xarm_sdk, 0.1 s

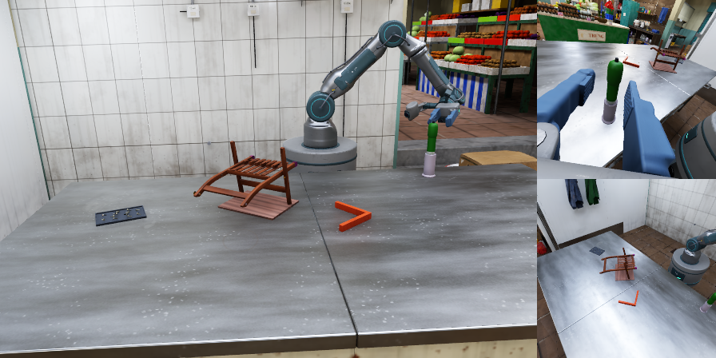R 315 387 191, 74 -63 -22, -66 -75 -8, 48. Base. Camera 1919 -303 534, -95 3 -32, 5 100 -3
arm.set_servo_cartesian([314.8, 386.7, 191.1, -159.4, -76.5, -61.4])
arm.set_gripper_position(457)
base.move(0.0, 0.0, 0.0)

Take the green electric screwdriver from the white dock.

arm.set_servo_cartesian([317.4, 390.6, 147.8, -166.8, -81.0, -53.2])
base.move(0.0, 0.2, 0.0)
